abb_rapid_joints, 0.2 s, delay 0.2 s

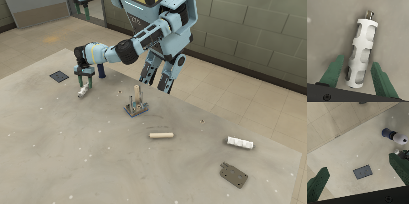R joints 1 138 34 127 -50 68 -128, 358 -243 361, 0 0 -100, 0 100 0, 110. L joints 90 -1 -95 67 -122 83 109, 525 -27 31, 20 14 -97, 60 -80 0, 50. Torso joints 451. Base. Camera 879 1043 853, -47 -57 -67, -77 64 0
T_ROB_R: MoveAbsJ [1.3,138.4,34.3,127.1,-49.6,68.4,-127.6], vmax, fine, tool0;
T_ROB_R: g_MoveTo 110.0;
T_ROB_L: MoveAbsJ [90.0,-1.2,-94.6,66.6,-121.8,82.8,109.4], vmax, fine, tool0;
T_ROB_L: g_MoveTo 50.4;
Set_torso [451.0];
Set_base [0.0,0.0,0.0];

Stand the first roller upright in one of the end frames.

T_ROB_L: MoveAbsJ [89.7,-1.4,-94.8,66.0,-122.0,82.3,109.2], vmax, fine, tool0;
Set_base [0.0,0.2,0.0];
